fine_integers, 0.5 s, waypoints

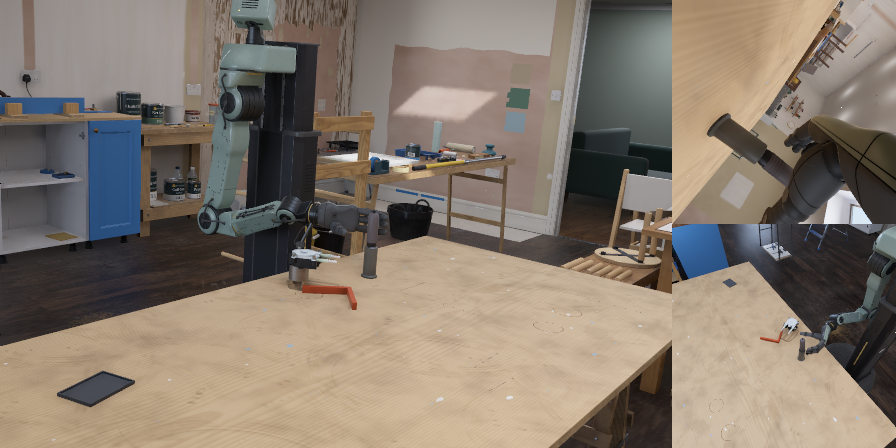R 40 488 134, 34 94 0, -94 34 0, 115, tips 19 -13 147, 27 125 149, 5 126 150, -16 127 146. Base. Camera 1710 1706 615, -76 -61 -22, -63 77 7
3969,48807,13418,-9461,13532,9500,11520,1928,-1286,14749,2707,12525,14905,485,12601,14998,-1632,12655,14555,0,0,0

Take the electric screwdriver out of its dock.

6794,56580,13352,-9463,13550,9493,11520,1965,-1281,14793,2692,12514,14919,493,12536,14999,-1641,12650,14529,-11,0,4
